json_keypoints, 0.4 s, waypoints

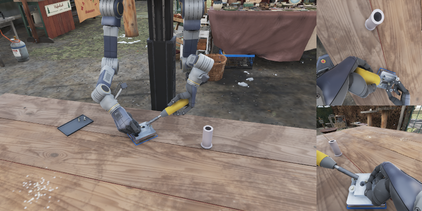R 481 47 35, -31 55 -78, 87 50 1, 0, tips 18 40 106, 19 54 107, 7 45 63, -10 43 56, -22 42 51. L 401 184 115, 43 -81 -40, -3 -45 89, 28, tips 16 -25 124, 24 -68 125, 6 -67 125, -11 -43 56, -22 -42 51. Base. Camera 1216 359 662, -81 -24 -54, -26 96 -4
{"right": {"points": [518.5, -19.1, 128.5, 472.3, 41.9, 35.4, 489.7, 51.9, 35.5], "thumb": [18.4, 39.8, 105.7], "index": [18.9, 54.3, 107.2], "middle": [6.7, 45.2, 62.6], "ring": [-9.9, 43.1, 56.1], "little": [-21.9, 41.7, 51.1]}, "left": {"points": [349.8, 281.5, 162.7, 400.0, 173.1, 136.6, 401.5, 194.5, 94.1], "thumb": [16.2, -24.7, 124.5], "index": [23.9, -67.7, 124.9], "middle": [5.7, -66.9, 124.8], "ring": [-10.5, -42.5, 55.9], "little": [-21.7, -41.6, 50.6]}, "base": [0.0, 0.0, 0.000]}

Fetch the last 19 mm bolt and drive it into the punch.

{"right": {"points": [518.1, -19.4, 126.0, 471.8, 41.3, 33.0, 489.1, 51.4, 33.0], "thumb": [18.7, 45.4, 102.9], "index": [20.0, 48.4, 103.3], "ring": [-9.9, 43.3, 55.9], "little": [-21.5, 41.5, 51.5]}, "left": {"points": [351.3, 277.8, 162.6, 401.8, 172.7, 129.8, 402.9, 187.5, 100.6], "thumb": [17.9, -53.7, 114.5], "index": [21.5, -50.6, 119.0], "middle": [6.0, -53.8, 119.1], "ring": [-10.7, -42.8, 55.6], "little": [-20.9, -40.7, 51.3]}}
